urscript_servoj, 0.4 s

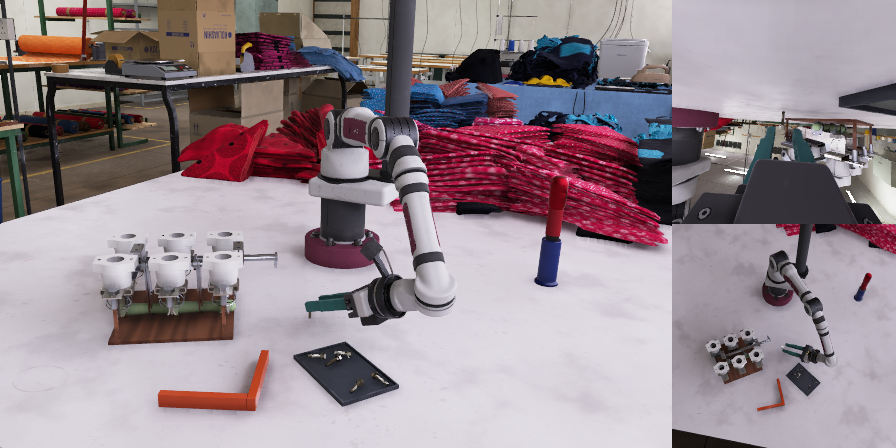R joints -40 78 61 -79 128 -67, 327 107 37, -23 -90 -37, 97 -26 1, 25. Camera 1215 547 495, -87 -40 -30, -43 90 3
servoj([-0.7024, 1.3693, 1.0703, -1.3801, 2.2377, -1.1771])
rq_move(177)

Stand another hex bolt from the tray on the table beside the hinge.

servoj([-0.7208, 1.3227, 0.9595, -1.3635, 2.0905, -1.2957])
rq_move(185)
